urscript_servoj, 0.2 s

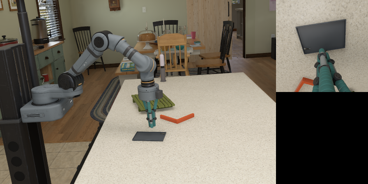R joints 7 10 40 89 -13 60 30, 619 -131 51, 2 4 -100, -91 -42 -3, 5. Torso joints 648. Base. Camera 714 -1600 631, -10 96 -27, 99 8 -8
servoj([0.1282, 0.1708, 0.6945, 1.5449, -0.2250, 1.0467, 0.5265])
rq_move(245)
set_torso([0.648])
set_base([0.000, 0.000, 0.0000])

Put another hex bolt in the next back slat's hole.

servoj([0.1604, 0.1608, 0.5982, 1.6726, -0.0387, 1.0282, 0.3179])
rq_move(255)
